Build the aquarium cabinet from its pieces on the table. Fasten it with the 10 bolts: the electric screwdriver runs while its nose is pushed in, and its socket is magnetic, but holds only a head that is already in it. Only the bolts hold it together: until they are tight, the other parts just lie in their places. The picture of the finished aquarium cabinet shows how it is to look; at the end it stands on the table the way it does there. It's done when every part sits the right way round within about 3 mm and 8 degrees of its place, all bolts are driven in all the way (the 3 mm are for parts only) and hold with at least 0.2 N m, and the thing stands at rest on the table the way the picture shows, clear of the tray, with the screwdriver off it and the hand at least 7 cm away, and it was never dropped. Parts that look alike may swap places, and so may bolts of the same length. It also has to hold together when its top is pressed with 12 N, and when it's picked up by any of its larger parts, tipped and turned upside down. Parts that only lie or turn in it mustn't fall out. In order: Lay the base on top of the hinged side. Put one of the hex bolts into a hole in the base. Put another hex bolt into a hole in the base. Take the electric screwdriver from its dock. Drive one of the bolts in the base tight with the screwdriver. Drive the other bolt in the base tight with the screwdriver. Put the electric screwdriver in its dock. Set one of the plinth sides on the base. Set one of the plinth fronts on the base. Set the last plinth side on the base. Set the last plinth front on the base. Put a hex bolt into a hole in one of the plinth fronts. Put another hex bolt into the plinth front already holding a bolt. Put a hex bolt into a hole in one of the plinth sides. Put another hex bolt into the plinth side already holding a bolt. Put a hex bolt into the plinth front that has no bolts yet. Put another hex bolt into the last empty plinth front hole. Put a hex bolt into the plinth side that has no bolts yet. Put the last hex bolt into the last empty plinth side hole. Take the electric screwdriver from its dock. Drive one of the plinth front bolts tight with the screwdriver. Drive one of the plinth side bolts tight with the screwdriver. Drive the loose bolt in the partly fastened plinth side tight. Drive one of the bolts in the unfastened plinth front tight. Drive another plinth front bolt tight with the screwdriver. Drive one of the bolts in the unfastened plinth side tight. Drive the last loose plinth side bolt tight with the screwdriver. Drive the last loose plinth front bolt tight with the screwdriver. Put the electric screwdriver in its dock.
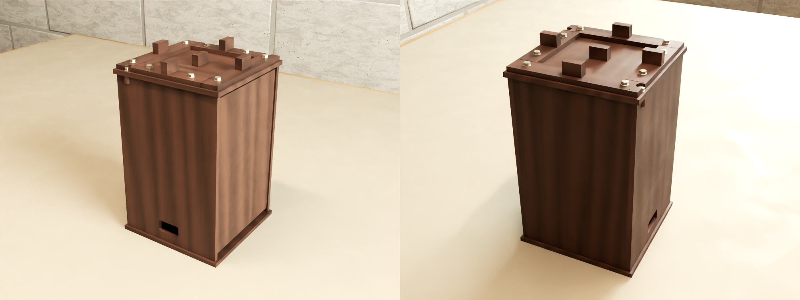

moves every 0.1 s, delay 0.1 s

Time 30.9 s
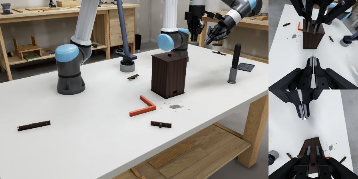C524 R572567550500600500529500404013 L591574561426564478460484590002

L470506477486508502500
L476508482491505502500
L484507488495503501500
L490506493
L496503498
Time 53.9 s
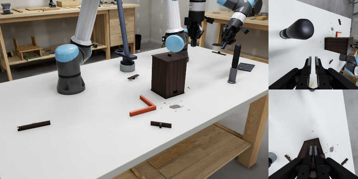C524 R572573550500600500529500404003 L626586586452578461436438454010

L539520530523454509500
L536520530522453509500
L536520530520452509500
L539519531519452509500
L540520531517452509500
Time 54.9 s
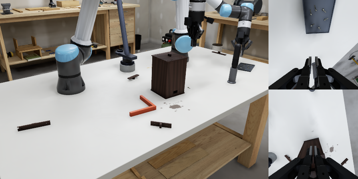C524 R572573550500600500529499404003 L667607619489594466586492450010

L529518524508460504500
L522517517506470503500
L515514510504481502500
L508509504502491500500
L503505500
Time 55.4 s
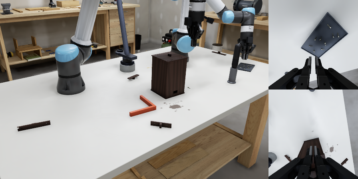C524 R573573550500600500529499404003 L679616628499597474600502505010

hold
hold
hold
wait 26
L500502499
L500508496
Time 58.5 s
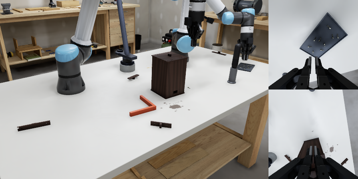C524 R573573550500600500529499404003 L680616628500597474600501506010

L500516492
L500522488
L500525487
L500519491
L500512496
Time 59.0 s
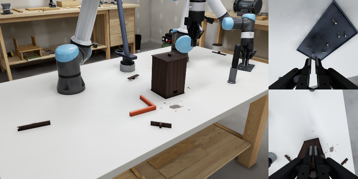C524 R572573550500600500529499404003 L680625623500597475600502506010

L500507499
L500504500
L500502500
hold
L500501500
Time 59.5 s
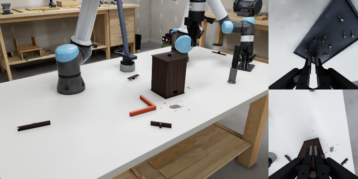C524 R572573550500600500529499404003 L680629622500597475600501506010

L500501500500499500497
hold
L500500500500500500500
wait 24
L500499500
L500497500
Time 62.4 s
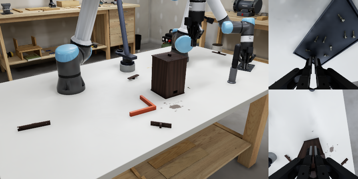C524 R572573550500600500529499404003 L680630622500597474600502506006

L500495499
L500494499
L498494496
L495496491
L492499487
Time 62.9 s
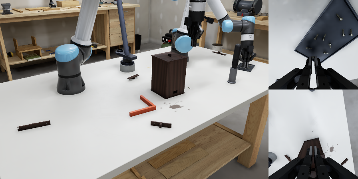C524 R572573550500600500529499404003 L679627622500597474600501506006

L489500486
L489501487
L491503489
L494505492
L497507497
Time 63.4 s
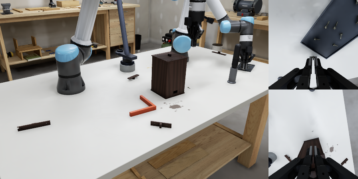C524 R573573550500600500529499404003 L674627615500597475600501506006

L499507500
L500506500
L501503500
hold
hold
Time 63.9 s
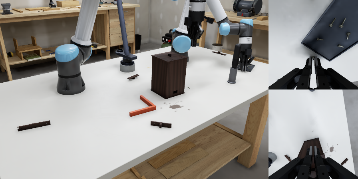C524 R572573550500600500529499404003 L674630614500597475600502506006

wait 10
L500500500500500500505
hold
hold
hold
hold
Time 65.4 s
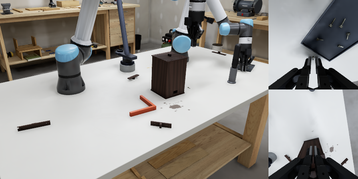C524 R572573550500600500529499404003 L674630614500597474600502506011

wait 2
L500498500
L500495500
L500490502
L500484505500500499503
L500479507500500499503
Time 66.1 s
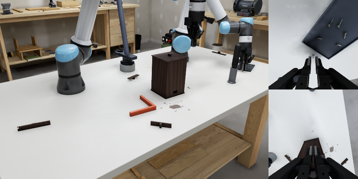C524 R573573550500600500529499404003 L674627615500597474600501506011

L500477508500500499497
L500480507
L500487505
L500495502
hold
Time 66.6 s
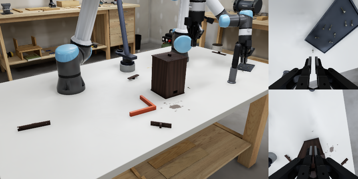C524 R572573550500600500529500404003 L674618618502597474600500506010

L500500500
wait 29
L500503498
L500510494
L500518490
L501525486
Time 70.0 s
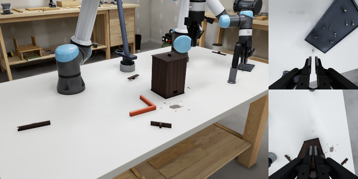C524 R572573550500600500529499404003 L674620617502597474600500506010

L501525487
L500518493
L500509498
L500505499
L499504499
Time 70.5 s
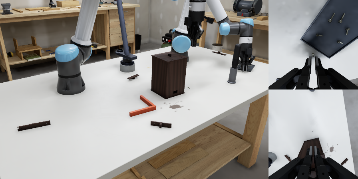C524 R572573550500600499529499404003 L674630612502597475600500506010

L499503500
L500502501500500500490
L500502501499500500500
hold
L500502501498500500500
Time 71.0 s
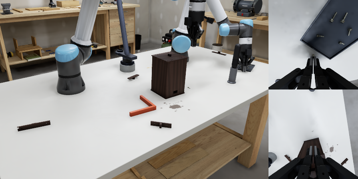C524 R572573550500600500529499404003 L674631612502597474600500506001

hold
hold
hold
L500502500
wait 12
R500499500 L499499500
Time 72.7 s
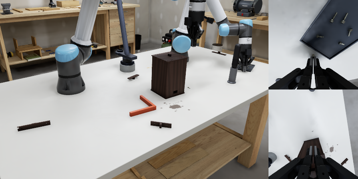C524 R572573550500600500529499404003 L674631612502596472600500506001

R500496500 L499495500
R499492500 L497489499499504499500
R499488500500500500510 L492483498498510499500
R500487500 L483479496497521498500
R500489500501500500500 L473476493496533497500
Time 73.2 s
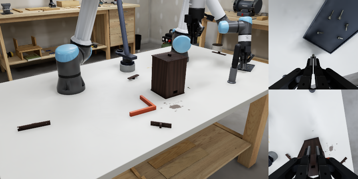C524 R572569550500600500529499404013 L671625612500595470600498495001

R500494500 L465478491493542497500
R500498500 L459479489491548496500
L458481489489550495500
L458480488487552494500
L457480486484552494500
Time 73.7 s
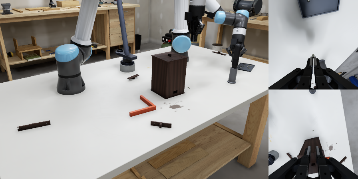C524 R572567550500600500529500404013 L651614607481591463563482425001

L457480485482551494500
L460480483480549494500
L462480481478548493500
L460479478475548493500
L458477475473547493500
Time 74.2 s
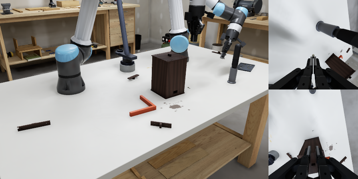C524 R572567550500600500529500404013 L629603598457581460477448418001

L459478473471546493500
L462479471469544493500
L463479469467543494500
L464479467465541494500
L464479464463539494500
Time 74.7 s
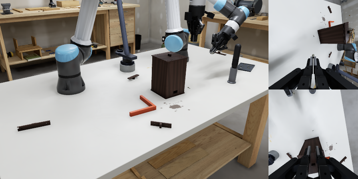C524 R572567550500600500529500404013 L608592583435567464429430497001

L464478462461538494500
L467478461460535495500
L469479460459533496500
L471482462462529497500
L471484464466524498500
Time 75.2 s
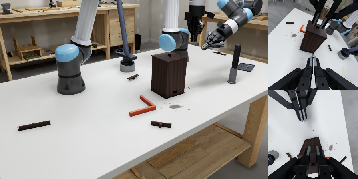C524 R572567550500600500529500404013 L589580563419551471450468581001

L474489471474517499500
L480496481483510500500
L485501489490505500500
L490504494496502500500
L495503497
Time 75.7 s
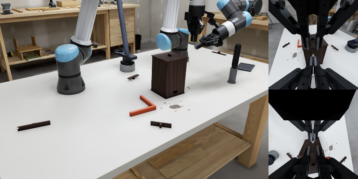C524 R572567550500600500529500404013 L578577552413542474472500596001

L499501499
L500500500
hold
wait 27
R500501500
R501505500
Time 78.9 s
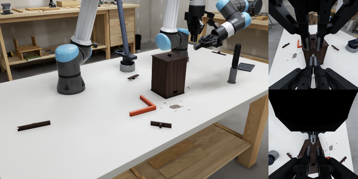C524 R572567550500600500529500404013 L577578551413542474472500596001

R501508501
R500510501
R500510501
R500509500
R500506500
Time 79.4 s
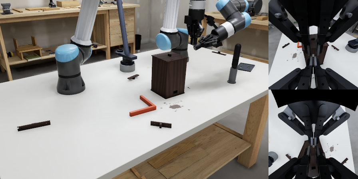C524 R572571550500600500529500404013 L577578551413542474472500596001

R500504500
hold
hold
R500502500500500501493
hold
hold
